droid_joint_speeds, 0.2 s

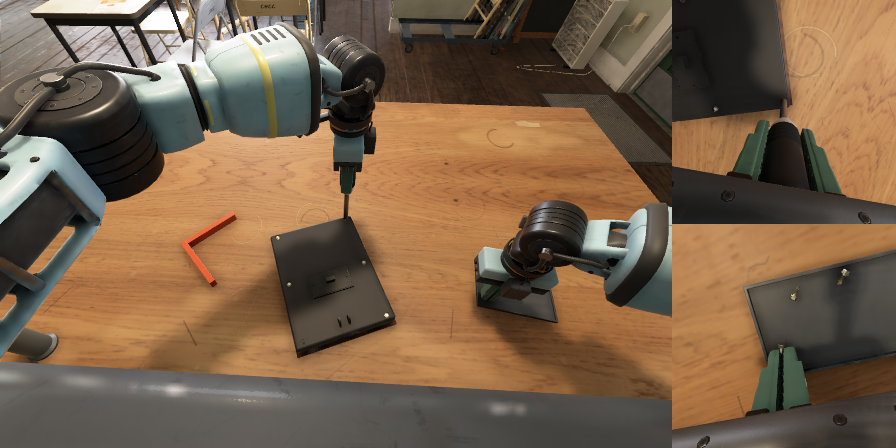R joints 93 59 -93 114 -110 75 68, 418 -289 19, -1 -1 -100, -18 -98 1, 3. L joints 115 4 -96 62 -87 86 -32, 582 3 154, -1 0 -100, 100 0 -1, 31. Torso joints 419. Base. Head 3 54. Camera 181 4 557, 59 3 -81, 5 -100 0

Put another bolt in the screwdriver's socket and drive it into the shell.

[0.00, -0.01, 0.01, -0.03, 0.01, 0.00, -0.02, 0.94, 0.00, 0.05, 0.00, 0.10, 0.00, 0.00, 0.05, 0.99, 0.000, 0.000, 0.000, 0.00, 0.00, 0.00]
